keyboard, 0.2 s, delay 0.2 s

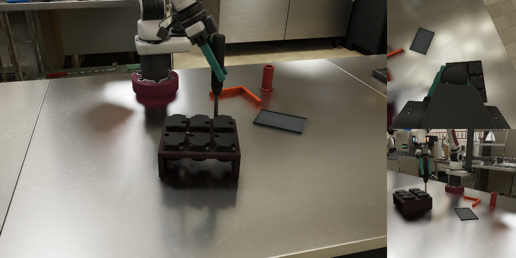R 72 320 813, 49 87 -11, -19 -2 -98, 30. Camera 531, 0 51 86, 100 -1 0

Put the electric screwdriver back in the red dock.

> d8 r14 w9 q2 x29
